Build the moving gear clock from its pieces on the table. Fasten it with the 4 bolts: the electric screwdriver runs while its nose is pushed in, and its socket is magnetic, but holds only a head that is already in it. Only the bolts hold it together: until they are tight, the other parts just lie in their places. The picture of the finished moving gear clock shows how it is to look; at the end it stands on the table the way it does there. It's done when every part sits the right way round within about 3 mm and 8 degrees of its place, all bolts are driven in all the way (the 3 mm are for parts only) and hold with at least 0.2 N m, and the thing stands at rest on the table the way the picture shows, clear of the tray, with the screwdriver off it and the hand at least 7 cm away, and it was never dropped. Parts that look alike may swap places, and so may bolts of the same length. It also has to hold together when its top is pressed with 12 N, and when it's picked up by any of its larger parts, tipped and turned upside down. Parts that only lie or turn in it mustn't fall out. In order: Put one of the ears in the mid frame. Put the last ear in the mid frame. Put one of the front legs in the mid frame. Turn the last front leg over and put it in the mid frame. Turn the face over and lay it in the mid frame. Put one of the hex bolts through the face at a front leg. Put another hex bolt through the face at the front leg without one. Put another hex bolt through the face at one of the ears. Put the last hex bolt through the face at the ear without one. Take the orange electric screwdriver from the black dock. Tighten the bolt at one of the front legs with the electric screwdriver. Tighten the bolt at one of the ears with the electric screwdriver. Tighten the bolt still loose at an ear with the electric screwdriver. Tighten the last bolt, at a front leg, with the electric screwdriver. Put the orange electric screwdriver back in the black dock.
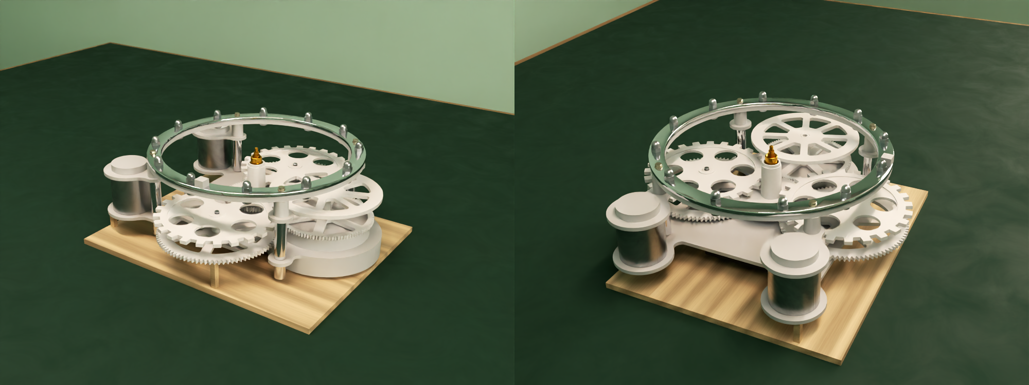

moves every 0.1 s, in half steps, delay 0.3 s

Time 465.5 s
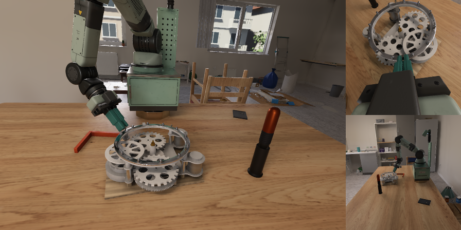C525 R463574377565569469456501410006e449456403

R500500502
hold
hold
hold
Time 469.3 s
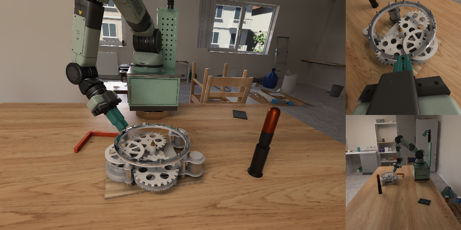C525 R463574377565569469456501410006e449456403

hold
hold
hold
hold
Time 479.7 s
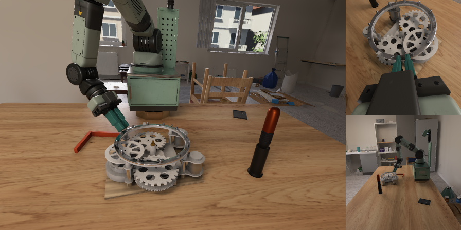C525 R463575378565569469456501410012e449456403

hold
hold
hold
hold
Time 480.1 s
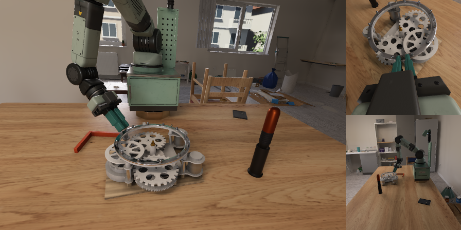C525 R463574378565569469456501410012e449456403

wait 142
R500490500
R500474500500500500505
R502468502504504497500
R508468501508510497500
R531476502515518494500
R555482505523528491497
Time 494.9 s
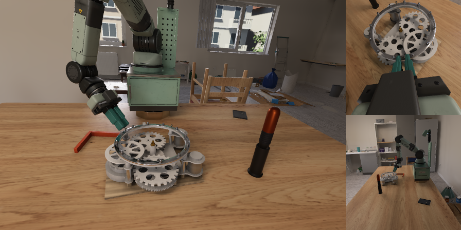C525 R463572378565569469456501410012e449454404

R581484505529536488500
R600486505529538488500
R606490508528538486500
R604494510528536486500
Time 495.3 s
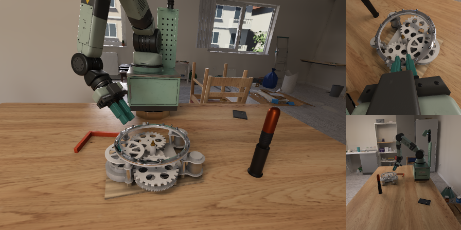C525 R470567378564570468444513418017e454448408

R603494515526536486500
R604494521525536489500e565484518
R604494526524536487500
R599498529524534487500
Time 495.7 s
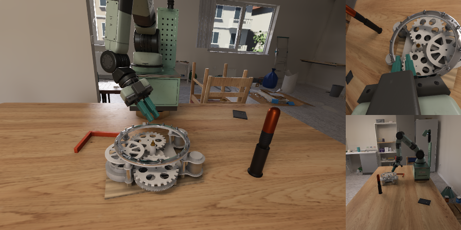C525 R491564380561571465427535442014e466442411

R601500533524536487500
R601498535524536487500e572496523
R600498539524536485500
R598500541522538485500
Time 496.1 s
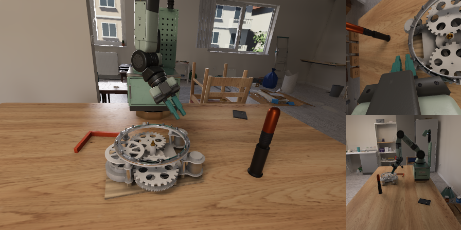C525 R514564385558572463419551471014e480440415

R597502544524538485500
R591504544522538485500
R589506551522538483500
R588506555522538483500
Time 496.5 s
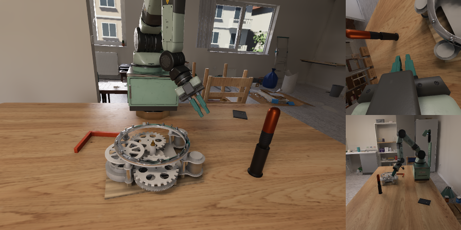C525 R535563393555573460421562504014e495439421

R582508558522538483500e566512538
R581510564524540481500
R578508568524540481500
R573504567522540483500
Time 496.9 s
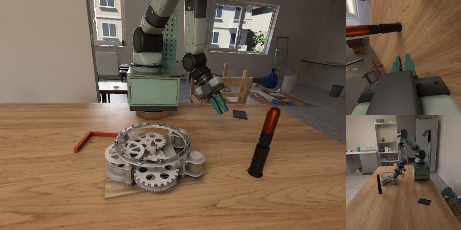C525 R555565404552574457435567536014e509441427

R576506573522540481500
R572512573522540481500
R571516577521540479500
R567518580519542479500
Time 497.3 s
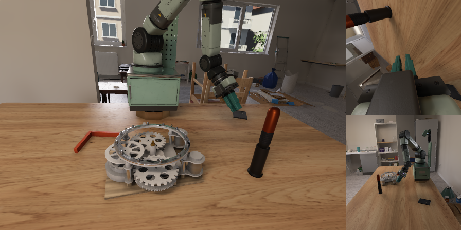C525 R572566418549574455460566564014e521444435

R559520583519542479500
R552520586519540479500
R548522590519540479500
R545522593519540477500
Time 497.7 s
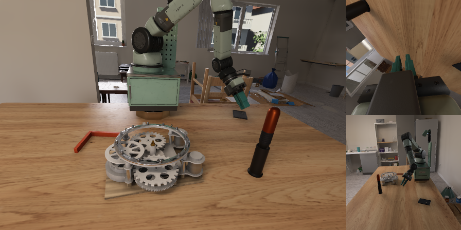C525 R587570435546574452492558581014e533451443

R541522595517540478500
R539522596517540478500
R537526598519540477500
R531530593517540478500
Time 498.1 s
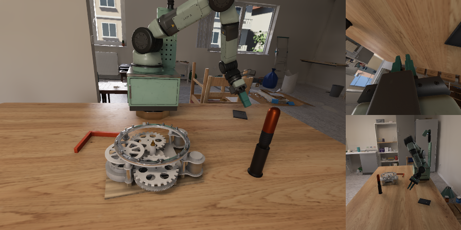C525 R598574454543575449526544586014e544461451

R526536591517540476500
R524542590517540476500
R518544572513536478500
R514546559512532480500
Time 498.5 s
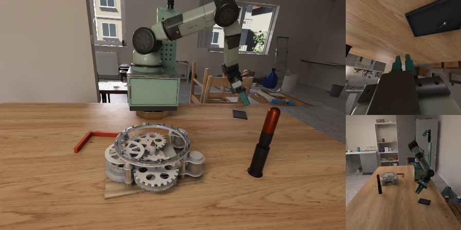C525 R606580475539575446557526578014e553473463

R510544541510526483500
R505540522508518487500
R501532508505510493500
R500524502
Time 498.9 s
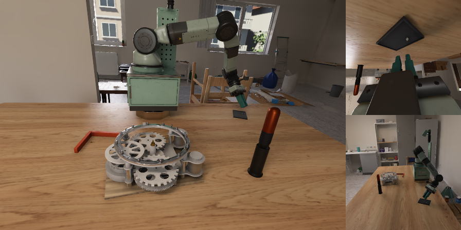C525 R610589491536574444580507560014e558487476

R500514500
hold
hold
hold
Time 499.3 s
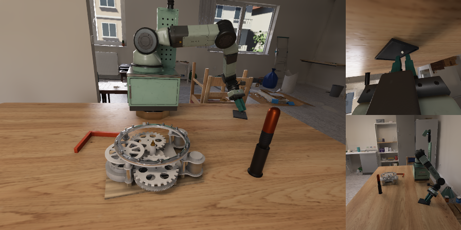C525 R610596494535574443585500553014e559494479

hold
hold
R500502500
hold
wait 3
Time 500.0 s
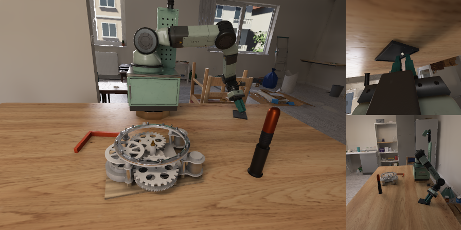C525 R611597494535574443585500553014e559494479

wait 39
R500504498
R500510498
hold
R500504500
R502502500500500500486
hold
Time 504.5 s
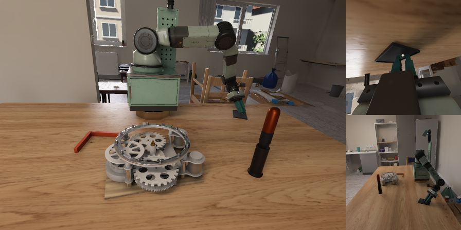C525 R611598494535575443585500553014e559495479

hold
hold
hold
hold
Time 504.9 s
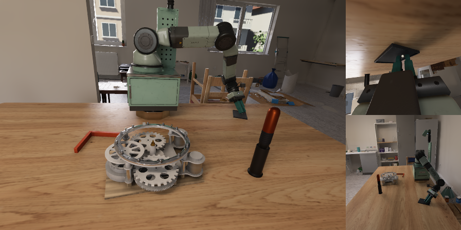C525 R611599494535575443585500553006e560496479

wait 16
R500498500
R500482500
R498462498498498502500
R488444487496492513500
R476436471493486521500
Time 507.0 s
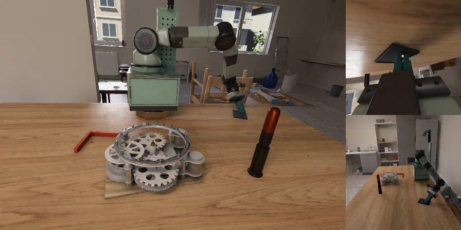C525 R611598494535575443585500553006e560496479

R459442449492480527500
R445454433490478530500
R433458424490478532500
R429464425492480529500
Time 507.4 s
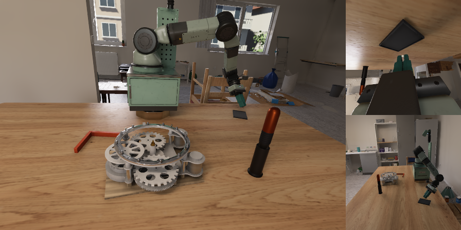C525 R607586490532576443580511559006e558486475

R425470421494480529500
R425474419494480529500
R424476417494480529500
R427480421494482527500
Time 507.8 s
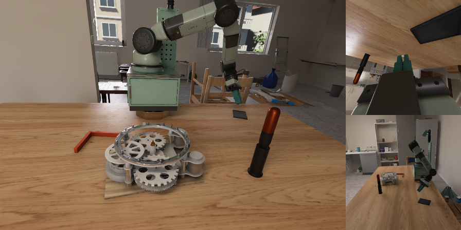C525 R593578474524578443565531570006e552471463

R426482417494482527500
R428486417496482527500e454464446
R426488411497480527500
R426488413497480527500
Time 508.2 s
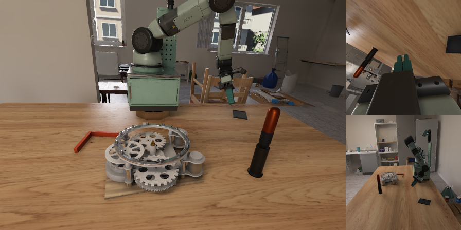C525 R576573456517580442546546576006e543460451

R427488419497480527500
R427488419497480527500
R429490423499482526500
R431492420499482526500
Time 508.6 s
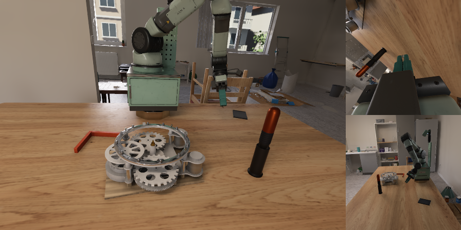C525 R560570437509581442524554580006e532452440

R431492422499480526500
R431492422499480524500
R429492419499480524500
R424492415499482526500
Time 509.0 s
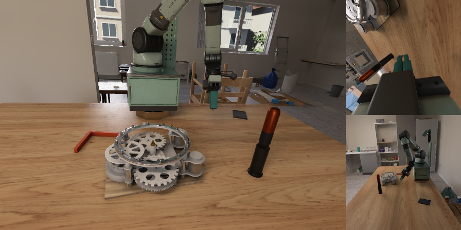C525 R545568420502582443501557582006e521445433

R424492417501482526500
R425492419501480526500e448488477
R427494419501480526500
R428494415503480526500
